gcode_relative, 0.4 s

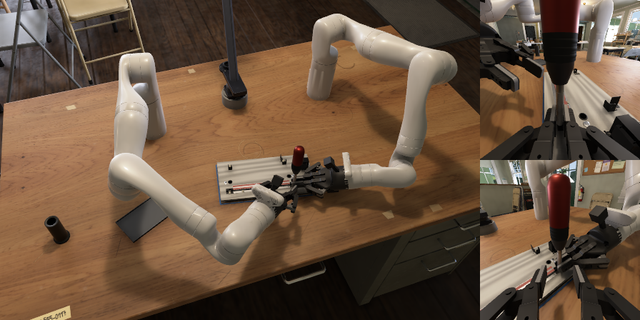R 509 -3 96, -60 72 -34, 77 64 0, 41. L 470 66 46, -36 -91 -23, -93 36 0, 9. Camera 1155 -357 1109, -60 20 -77, 31 95 0

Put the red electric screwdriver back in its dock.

T1 G91 G1 X3.9 Y-5.3 Z23.1 A-12.3 B-10.2 C1.0 S46.3
T2 G91 G1 X0.0 Y-0.1 Z0.0 A0.0 B0.0 C0.0 S0.0
